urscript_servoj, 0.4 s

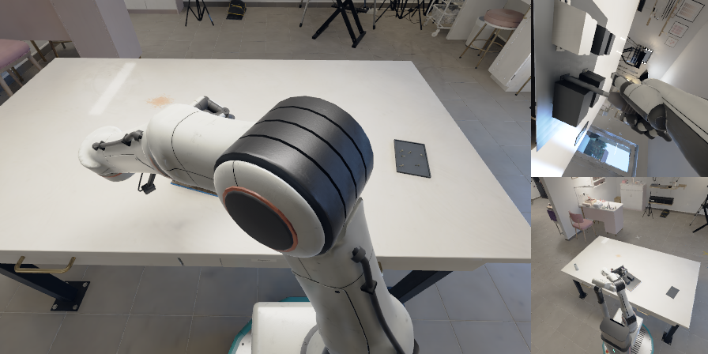R joints -56 21 101 -111 119 4, 496 204 158, 2 -96 -28, 100 2 0, 0, tips 93 135 113, 30 46 98, 7 46 82, -16 47 79, -41 59 64. Torso joints 290. Base. Head 0 50. Camera 17 158 592, 64 0 -77, 0 -100 0
servoj([-0.9775, 0.3594, 1.7643, -1.9303, 2.0851, 0.0759])
rq_move(255)
set_thumb([0.093, 0.135, 0.113])
set_index([0.030, 0.046, 0.098])
set_middle([0.007, 0.046, 0.082])
set_ring([-0.016, 0.047, 0.079])
set_little([-0.041, 0.059, 0.064])
set_torso([0.290])
set_base([0.000, 0.000, 0.0000])
set_head([0.0004, 0.8742])

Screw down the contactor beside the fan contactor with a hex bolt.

servoj([-0.9800, 0.3569, 1.7445, -1.9553, 2.1163, 0.0333])
set_thumb([0.091, 0.136, 0.114])
set_index([0.031, 0.046, 0.094])
set_middle([0.008, 0.049, 0.081])
set_ring([-0.016, 0.049, 0.076])
